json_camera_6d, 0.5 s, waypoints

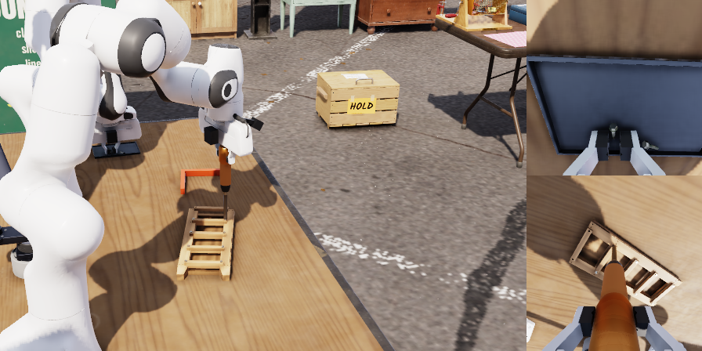R -96 -51 1767, -2 90 43, 57 37 -74, 34. L -499 -84 2289, -2 90 43, 94 -13 32, 10. Camera 940, 2 -90 -43
{"right": {"position": [-0.096, -0.051, 1.767], "rotation": [0.825, -0.231, 0.516, 0.565, 0.369, -0.738], "gripper": 0.034}, "left": {"position": [-0.499, -0.084, 2.289], "rotation": [-0.345, -0.414, 0.843, 0.939, -0.132, 0.319], "gripper": 0.010}}

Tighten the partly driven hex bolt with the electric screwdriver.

{"right": {"position": [-0.096, -0.047, 1.770], "rotation": [0.824, -0.238, 0.514, 0.566, 0.372, -0.736], "gripper": 0.000}, "left": {"position": [-0.499, -0.083, 2.289], "rotation": [-0.345, -0.414, 0.843, 0.939, -0.133, 0.319], "gripper": 0.010}}
